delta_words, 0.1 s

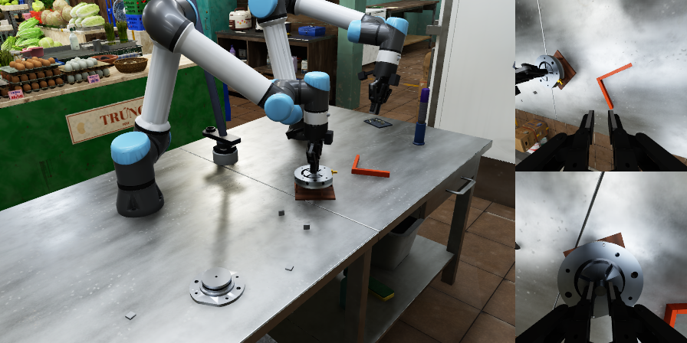R 162 575 1233, -1 100 0, 37 0 93, 17. L 395 442 1408, -25 94 -25, 67 35 66, 20. Camera 673, -2 43 90, 100 4 0

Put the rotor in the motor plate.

R left 1 up 2 tipaway 0 close 17 L right 0
